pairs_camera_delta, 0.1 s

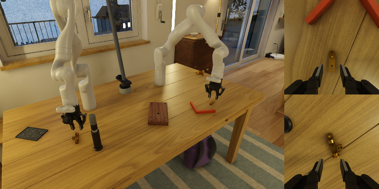R -363 176 982, 4 88 47, -100 1 6, 39. L 505 11 1256, 4 88 48, -79 -27 56, 38. Camera 687, -3 -88 -48

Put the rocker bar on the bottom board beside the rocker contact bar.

R: position x=+1 y=+5 z=-5 rotation rx=-0.3 ry=-10.3 rz=-5.6 grip=+1 | L: position x=+0 y=+0 z=+0
